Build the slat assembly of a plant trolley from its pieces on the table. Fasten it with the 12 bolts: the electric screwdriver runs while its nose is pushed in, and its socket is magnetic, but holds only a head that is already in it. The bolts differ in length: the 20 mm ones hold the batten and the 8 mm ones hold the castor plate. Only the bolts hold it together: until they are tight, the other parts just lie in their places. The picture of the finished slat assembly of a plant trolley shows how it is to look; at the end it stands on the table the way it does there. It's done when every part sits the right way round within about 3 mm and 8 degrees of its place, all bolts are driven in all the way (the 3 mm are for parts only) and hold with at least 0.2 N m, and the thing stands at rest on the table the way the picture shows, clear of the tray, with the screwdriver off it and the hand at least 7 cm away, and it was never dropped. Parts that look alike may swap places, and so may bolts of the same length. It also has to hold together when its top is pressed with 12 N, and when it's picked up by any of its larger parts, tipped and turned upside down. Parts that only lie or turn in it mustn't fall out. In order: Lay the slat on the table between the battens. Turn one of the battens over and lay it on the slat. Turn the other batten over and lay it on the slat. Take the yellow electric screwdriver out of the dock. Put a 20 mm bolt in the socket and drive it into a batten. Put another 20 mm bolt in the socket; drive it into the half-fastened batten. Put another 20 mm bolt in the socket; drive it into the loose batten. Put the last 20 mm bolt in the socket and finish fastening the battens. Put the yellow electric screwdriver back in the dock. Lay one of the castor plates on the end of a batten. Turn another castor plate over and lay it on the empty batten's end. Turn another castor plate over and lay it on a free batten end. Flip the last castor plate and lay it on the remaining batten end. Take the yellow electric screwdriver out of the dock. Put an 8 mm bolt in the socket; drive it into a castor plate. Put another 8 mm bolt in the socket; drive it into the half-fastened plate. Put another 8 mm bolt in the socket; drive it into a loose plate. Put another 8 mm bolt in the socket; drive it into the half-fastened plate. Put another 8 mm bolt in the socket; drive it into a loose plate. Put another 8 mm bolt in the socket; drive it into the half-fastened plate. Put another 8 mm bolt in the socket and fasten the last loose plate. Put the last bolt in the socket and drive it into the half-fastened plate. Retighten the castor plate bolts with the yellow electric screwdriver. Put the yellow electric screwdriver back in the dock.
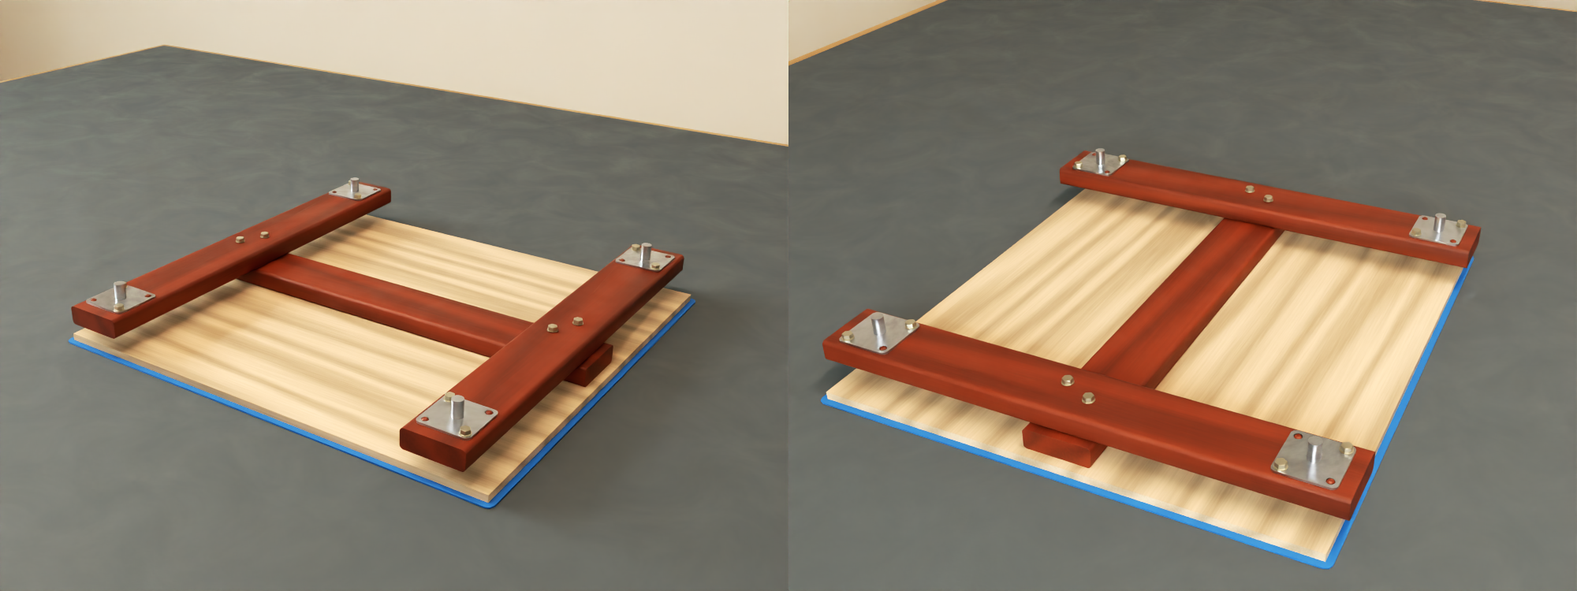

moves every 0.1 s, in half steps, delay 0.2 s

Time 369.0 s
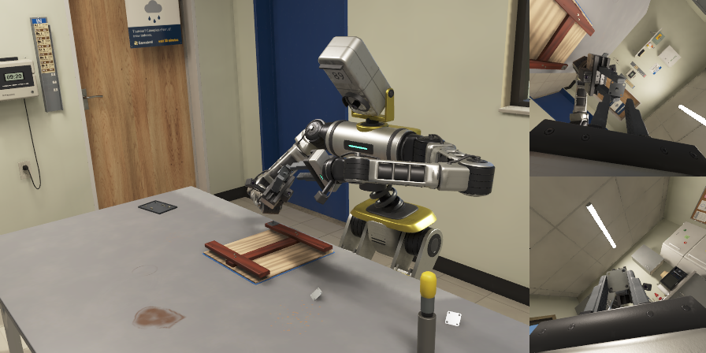C517 R506610617520432429441549436033e487658726 L513608611436519574451415480026e620605566

L474510532503504500500
L482506523
L493504510
hold
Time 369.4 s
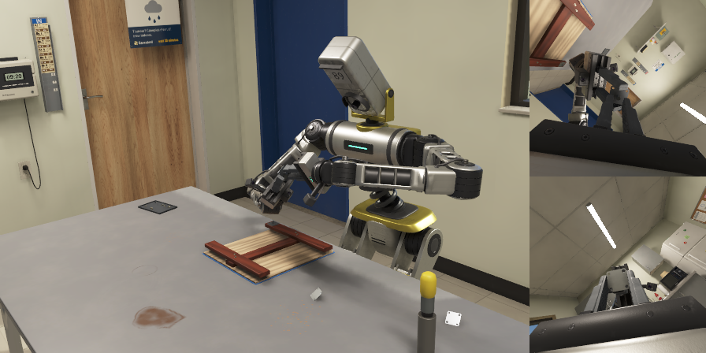C517 R506610617520432429441549436033e487658726 L507610617439517577450416480016e612606566

L500500500
L500500500500502500484
hold
hold
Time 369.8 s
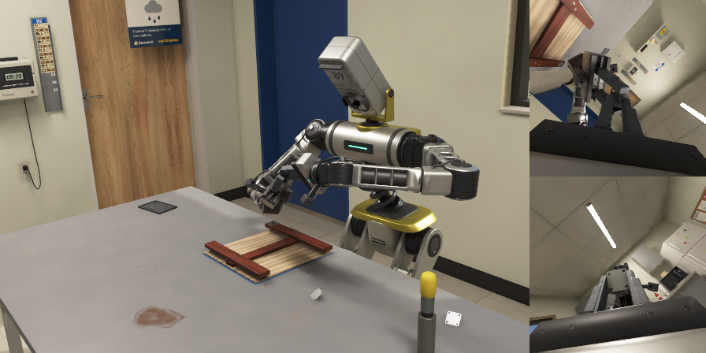C517 R506610617520432429441549436033e487658726 L506611619439517577451416480016e611606566

hold
hold
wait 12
R500498500500500500517
hold
